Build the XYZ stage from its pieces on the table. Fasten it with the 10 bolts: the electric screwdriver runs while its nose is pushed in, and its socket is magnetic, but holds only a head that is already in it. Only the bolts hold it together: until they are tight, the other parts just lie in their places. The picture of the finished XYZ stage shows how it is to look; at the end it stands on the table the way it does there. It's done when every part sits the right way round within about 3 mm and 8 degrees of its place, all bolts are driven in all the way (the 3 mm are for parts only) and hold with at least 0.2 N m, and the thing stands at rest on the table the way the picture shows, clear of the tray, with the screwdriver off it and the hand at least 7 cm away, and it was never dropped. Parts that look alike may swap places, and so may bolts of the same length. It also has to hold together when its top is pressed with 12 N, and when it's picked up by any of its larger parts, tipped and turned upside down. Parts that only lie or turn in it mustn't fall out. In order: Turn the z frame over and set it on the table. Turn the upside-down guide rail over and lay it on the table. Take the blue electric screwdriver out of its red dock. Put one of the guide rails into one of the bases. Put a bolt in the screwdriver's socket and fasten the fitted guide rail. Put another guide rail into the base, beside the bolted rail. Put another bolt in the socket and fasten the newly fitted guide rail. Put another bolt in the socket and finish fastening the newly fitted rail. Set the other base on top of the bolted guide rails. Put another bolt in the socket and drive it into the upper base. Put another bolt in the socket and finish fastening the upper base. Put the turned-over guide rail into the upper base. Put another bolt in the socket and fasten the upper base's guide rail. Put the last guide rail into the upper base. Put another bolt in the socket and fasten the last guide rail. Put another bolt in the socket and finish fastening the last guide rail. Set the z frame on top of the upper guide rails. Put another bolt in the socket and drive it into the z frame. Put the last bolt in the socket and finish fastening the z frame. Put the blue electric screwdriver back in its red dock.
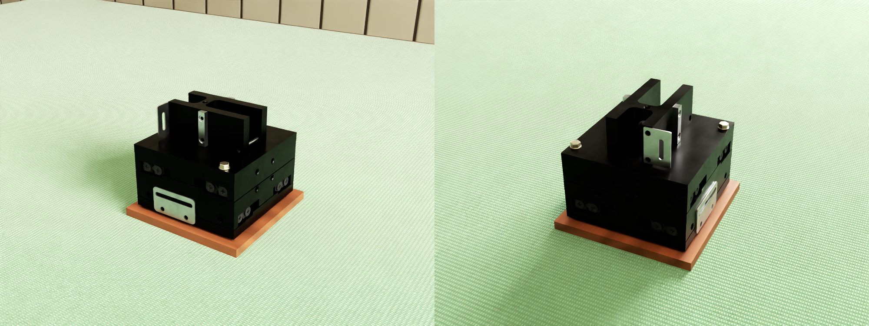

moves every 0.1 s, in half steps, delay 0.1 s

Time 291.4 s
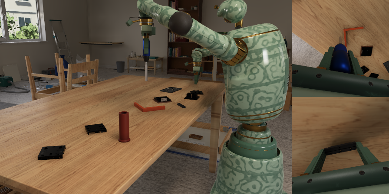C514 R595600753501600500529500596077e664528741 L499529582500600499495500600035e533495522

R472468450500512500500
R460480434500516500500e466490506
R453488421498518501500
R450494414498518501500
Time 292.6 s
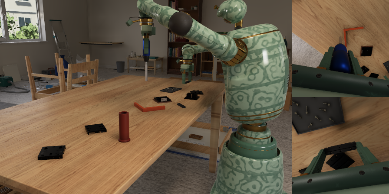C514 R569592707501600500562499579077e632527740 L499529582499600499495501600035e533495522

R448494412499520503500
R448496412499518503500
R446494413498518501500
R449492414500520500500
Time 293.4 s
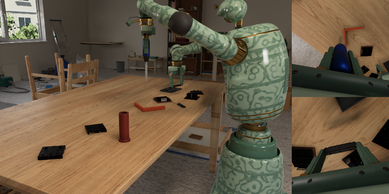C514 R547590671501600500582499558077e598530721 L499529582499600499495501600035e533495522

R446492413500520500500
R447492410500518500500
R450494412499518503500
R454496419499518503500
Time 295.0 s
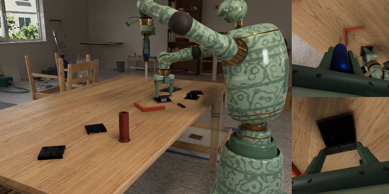C514 R525598635500600499595500533077e577537686 L499529582500600500495500600035e533495521

hold
hold
hold
hold
hold
hold
hold
hold
R500498500
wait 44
R504500499
R504504499
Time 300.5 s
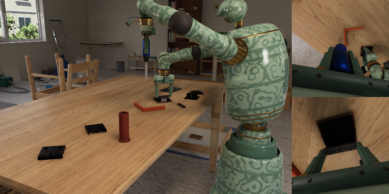C514 R525598636500600499595500533077e577537686 L498529582500600500495500600035e533495522

R504508501
R504508501
R504506499
R502506499
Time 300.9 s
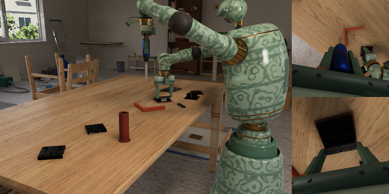C514 R526600635500600499595500533077e577539686 L498529582500600500495500600035e533495522

R501504502
R501504504
R501504502
R500506500
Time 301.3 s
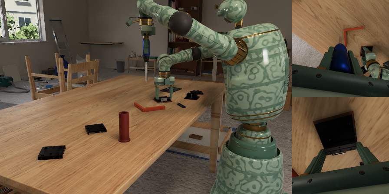C514 R526601636500600499595500533077e578539686 L498529582500600500495500600035e533495522

R502504499
R502502499
R502504499
R502506499
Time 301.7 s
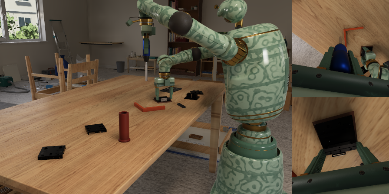C514 R526602636500600499595500533077e578540686 L499529582500600500495500600035e533495522

hold
R500498500
hold
hold
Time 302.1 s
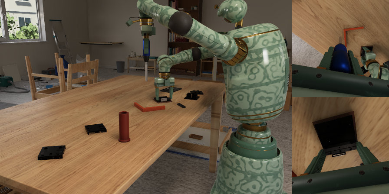C514 R525602636500600499595500533077e578540686 L499529582500600499495500600035e533495522

hold
hold
hold
R502500499500500500518
hold
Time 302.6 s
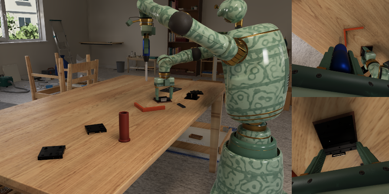C514 R525602636500600499595500533079e578540686 L499529582500600500495500600035e533495521

hold
R503494501
R503490501
R500478500
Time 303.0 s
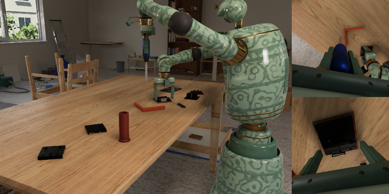C514 R526602636500600499595500533095e578540686 L498529582500600500495500600035e533495522

R500462500
R502448499
R503440501
R503448501
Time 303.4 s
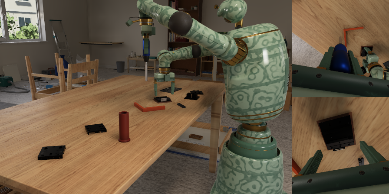C514 R526594636500600499595500533095e577536687 L498529582500600500495500600035e533495522

R502464499
R500480500
hold
hold
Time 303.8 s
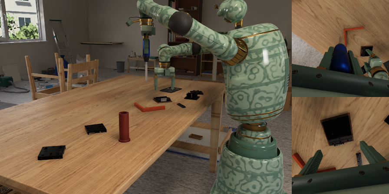C514 R525587636500600499595500533095e577531687 L498529581500600500495500600035e533495522

R502498499
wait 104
R502500499500500500462
R502500506500498500500
R503500514502494499460
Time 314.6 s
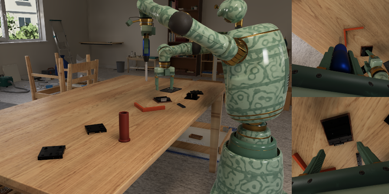C514 R526587636501600499595500533065e577530687 L499529582500600500495500600035e533495522

R507498532500486500461
R513498548500478500469
R516498569500468500500
R519498584500462500500
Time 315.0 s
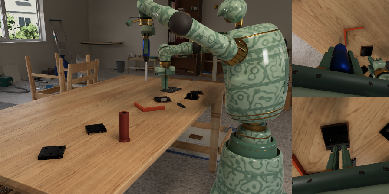C514 R527587644501600500590499544009e579530693 L498529581500600500495500600035e533495521

R522496594500458500500
R523496600500456500500
R520498599500456500500
R516500598502456499500
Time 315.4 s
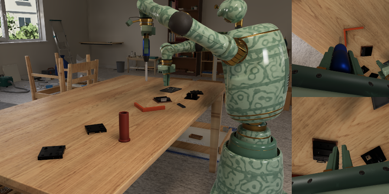C514 R531587664500600499572500569009e586527707 L499529582500600500495500600035e533495521

R516500598502456499500
R518500600502456499500
R520500599500456500500
R520500599500456500500
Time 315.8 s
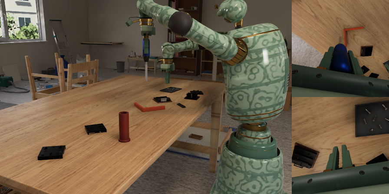C514 R534587685501600500546500589009e595524719 L498529582500600500495500600035e533495521

R519506589500460500500
R516514577502466499500
R513520555502476499500
R508522533501484502500
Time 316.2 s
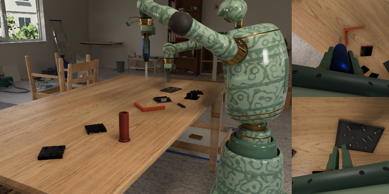C514 R538589702501600500521500598009e604523726 L499529582500600500495500600035e533495521

R504520518501492502500
R500516506
R500508500
hold
